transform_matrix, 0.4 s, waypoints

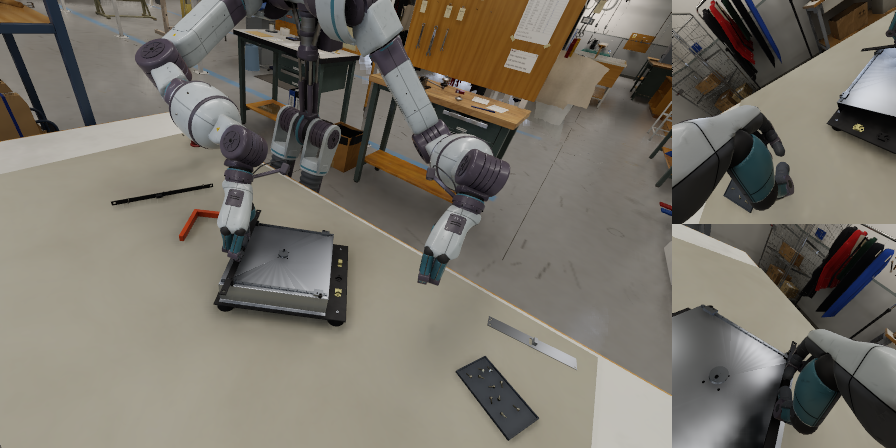R 572 365 96, 3 2 -100, 83 55 3, 4, tips 25 41 133, 27 74 135, 9 56 79. L 358 750 155, 0 0 -100, -98 -21 0, 4, tips 24 -41 133, 27 -76 136, 9 -55 93. Base. Camera 926 838 652, -68 -42 -60, -61 78 15
right matrix: -0.550 0.834 0.028 0.572 0.835 0.550 0.016 0.365 -0.002 0.032 -0.999 0.096; gripper: 0.004; thumb: 0.025 0.041 0.133; index: 0.027 0.074 0.135; middle: 0.009 0.056 0.079
left matrix: 0.207 -0.978 0.001 0.358 -0.978 -0.207 0.001 0.750 -0.001 -0.001 -1.000 0.155; gripper: 0.004; thumb: 0.024 -0.041 0.133; index: 0.027 -0.076 0.136; middle: 0.009 -0.055 0.093
base: 0.000 0.000 0.000

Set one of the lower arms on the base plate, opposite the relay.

right matrix: -0.550 0.835 0.029 0.572 0.835 0.550 0.017 0.365 -0.002 0.034 -0.999 0.090; gripper: 0.000; thumb: 0.025 0.051 0.128; index: 0.029 0.064 0.130
left matrix: 0.207 -0.978 0.001 0.358 -0.978 -0.207 0.001 0.750 -0.001 -0.002 -1.000 0.155; gripper: 0.003; middle: 0.009 -0.055 0.092
